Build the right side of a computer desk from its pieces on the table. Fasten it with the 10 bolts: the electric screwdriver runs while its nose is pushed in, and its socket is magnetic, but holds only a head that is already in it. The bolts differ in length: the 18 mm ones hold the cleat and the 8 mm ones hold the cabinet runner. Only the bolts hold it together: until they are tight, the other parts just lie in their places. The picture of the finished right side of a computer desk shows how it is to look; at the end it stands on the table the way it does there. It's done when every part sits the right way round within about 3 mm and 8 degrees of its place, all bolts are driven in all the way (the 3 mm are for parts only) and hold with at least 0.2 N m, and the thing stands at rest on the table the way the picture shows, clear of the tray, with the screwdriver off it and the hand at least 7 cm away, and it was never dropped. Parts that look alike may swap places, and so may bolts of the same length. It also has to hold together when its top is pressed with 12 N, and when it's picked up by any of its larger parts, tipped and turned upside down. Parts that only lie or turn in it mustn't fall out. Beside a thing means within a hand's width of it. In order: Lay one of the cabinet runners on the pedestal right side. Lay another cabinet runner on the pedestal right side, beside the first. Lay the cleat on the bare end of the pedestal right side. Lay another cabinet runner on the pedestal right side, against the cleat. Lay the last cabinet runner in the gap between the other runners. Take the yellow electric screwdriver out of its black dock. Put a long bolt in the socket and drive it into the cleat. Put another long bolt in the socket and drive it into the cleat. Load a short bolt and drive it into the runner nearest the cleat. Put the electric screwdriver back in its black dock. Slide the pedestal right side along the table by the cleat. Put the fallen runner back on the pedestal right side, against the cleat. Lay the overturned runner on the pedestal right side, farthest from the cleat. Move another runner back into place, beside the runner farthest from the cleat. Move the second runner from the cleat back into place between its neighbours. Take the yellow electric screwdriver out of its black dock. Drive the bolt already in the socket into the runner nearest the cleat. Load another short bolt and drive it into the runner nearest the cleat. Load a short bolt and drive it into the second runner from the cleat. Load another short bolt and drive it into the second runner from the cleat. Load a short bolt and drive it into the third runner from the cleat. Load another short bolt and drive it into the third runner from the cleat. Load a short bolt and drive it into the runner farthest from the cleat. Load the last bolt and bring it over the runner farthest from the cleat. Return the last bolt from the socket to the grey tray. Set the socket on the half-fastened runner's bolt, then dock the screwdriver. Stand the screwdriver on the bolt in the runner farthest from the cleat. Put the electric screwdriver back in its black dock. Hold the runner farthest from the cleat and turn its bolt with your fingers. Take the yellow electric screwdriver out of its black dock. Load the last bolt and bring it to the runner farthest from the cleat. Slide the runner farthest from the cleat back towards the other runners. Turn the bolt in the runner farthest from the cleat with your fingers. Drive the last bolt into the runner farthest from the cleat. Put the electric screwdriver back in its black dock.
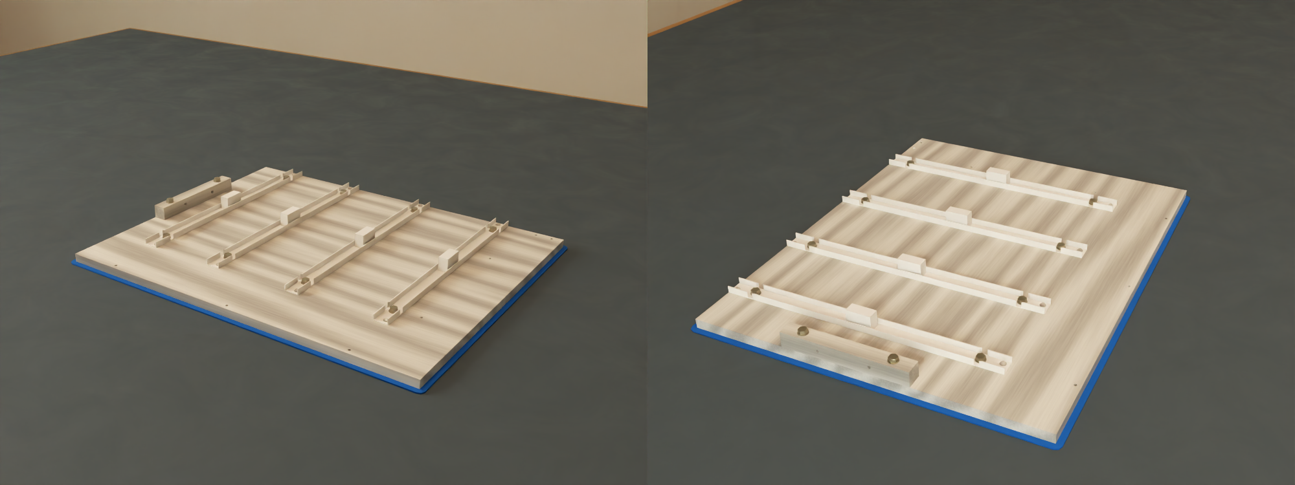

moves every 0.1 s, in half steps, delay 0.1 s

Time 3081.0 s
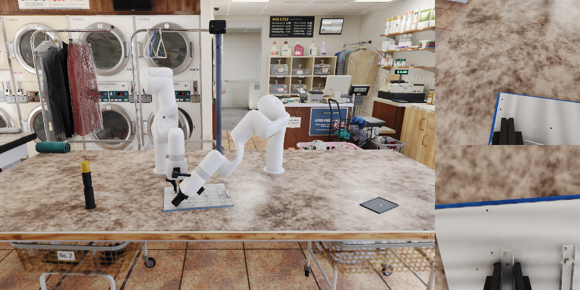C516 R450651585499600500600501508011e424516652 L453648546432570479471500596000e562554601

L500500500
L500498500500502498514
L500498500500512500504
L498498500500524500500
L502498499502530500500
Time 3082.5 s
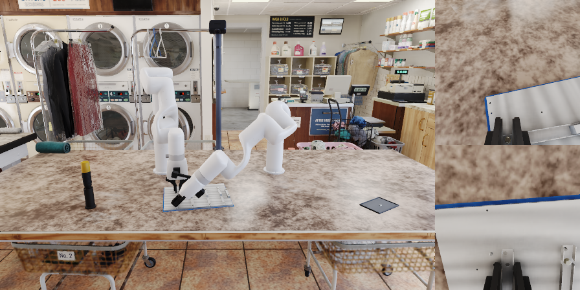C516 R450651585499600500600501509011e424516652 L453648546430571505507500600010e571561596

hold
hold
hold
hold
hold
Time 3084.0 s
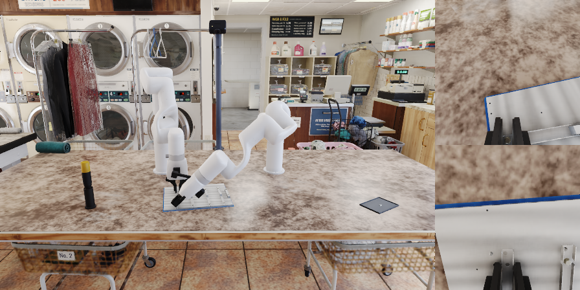C516 R450651585499600500600501509011e424516652 L453648546430571505507500600010e571561596

hold
hold
hold
hold
hold
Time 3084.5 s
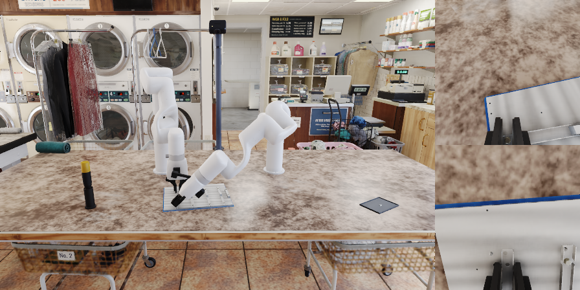C516 R450651585499600500600501509011e424516652 L453648546430571505507500600010e571561596

hold
hold
hold
hold
hold
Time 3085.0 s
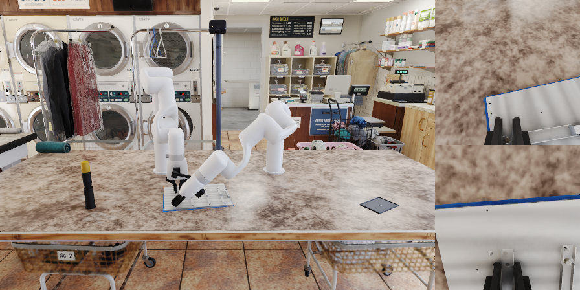C516 R450651585499600500600501509011e424516652 L453648546430571505507500600010e571561596

hold
hold
hold
hold
hold
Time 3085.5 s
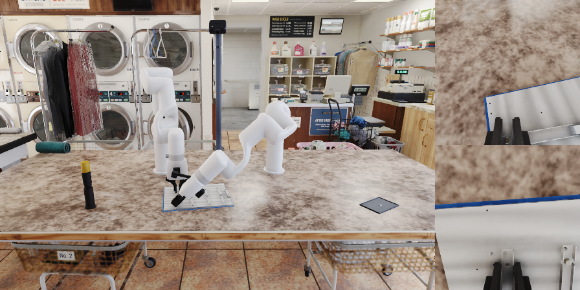C516 R450651585499600500600501509011e424516652 L453648546430571505507500600010e571561596

hold
hold
hold
hold
hold
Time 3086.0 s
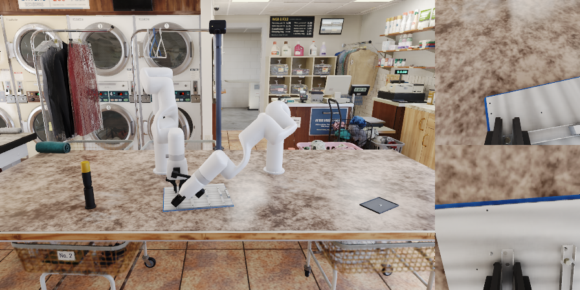C516 R450651585499600500600501509011e424516652 L453648546430571505507500600010e571561596

hold
hold
hold
hold
hold
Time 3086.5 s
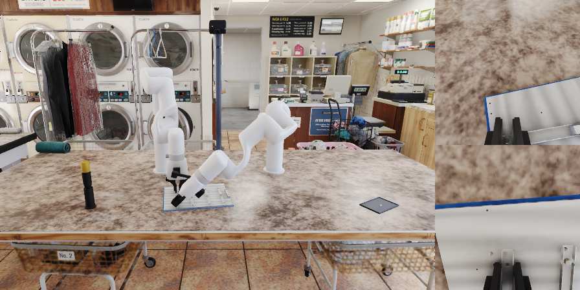C516 R450651585499600500600501509011e424516652 L453648546430571505507500600010e571561596

hold
hold
hold
hold
hold
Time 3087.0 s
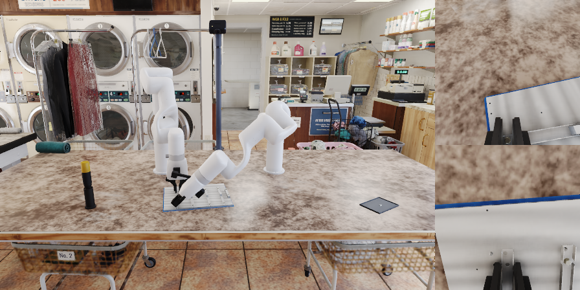C516 R450651585499600500600501509011e424516652 L453648546430571505507500600010e571561596

hold
hold
hold
hold
hold
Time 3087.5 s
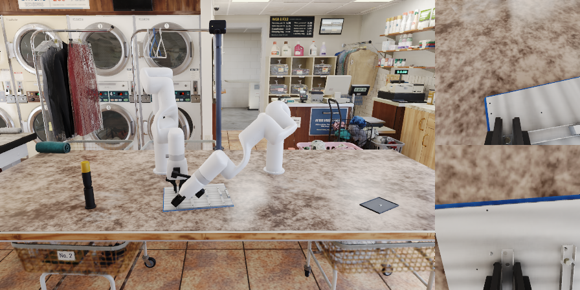C516 R450651585499600500600501509011e424516652 L453648546430571505507500600010e571561596

hold
hold
hold
hold
hold
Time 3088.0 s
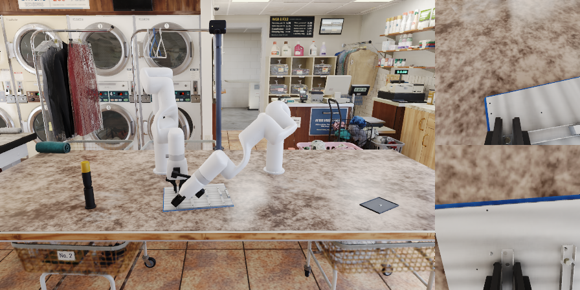C516 R450651585499600500600501509011e424516652 L453648546430571505507500600010e571561596

hold
hold
L500500500500500500490
hold
hold
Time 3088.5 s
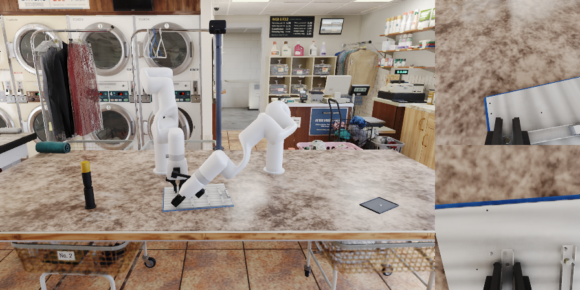C516 R450651585499600500600501509011e424516652 L453648546430571505507500600006e571561596

hold
hold
hold
hold
hold
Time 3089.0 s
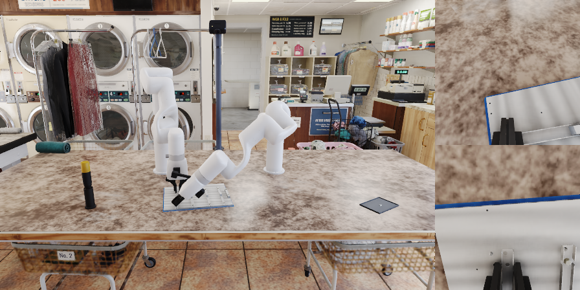C516 R450651585499600500600501509011e424516652 L453648546430571505507500600000e571561596

L500502500
hold
hold
hold
hold
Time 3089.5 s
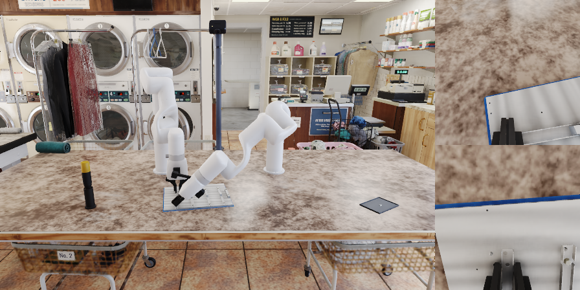C516 R450651585499600500600501509011e424516652 L453648546430571505507500600000e571562596

hold
hold
hold
hold
hold
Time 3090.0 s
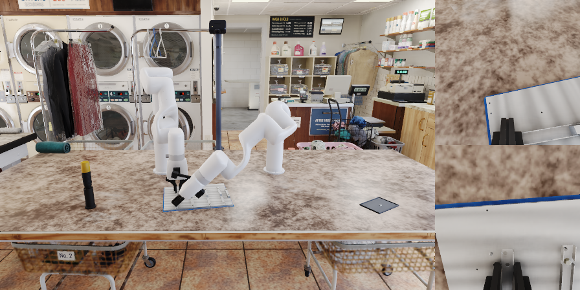C516 R450651585499600500600501509011e424516652 L453648546430571505507500600000e571562596

hold
hold
hold
hold
hold
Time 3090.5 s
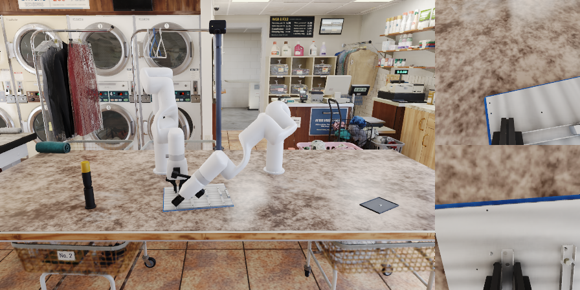C516 R450651585499600500600501509011e424516652 L453648546430571505507500600000e571562596

hold
hold
hold
hold
hold
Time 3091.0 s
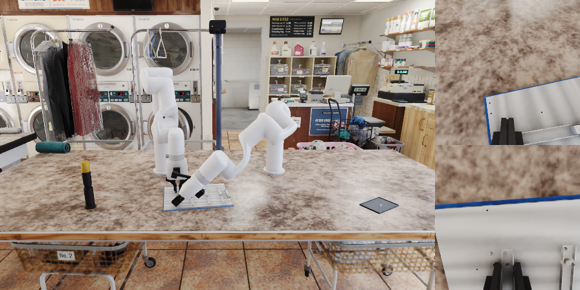C516 R450651585499600500600501509011e424516652 L453648546430571505507500600000e571562596

hold
hold
hold
hold
hold
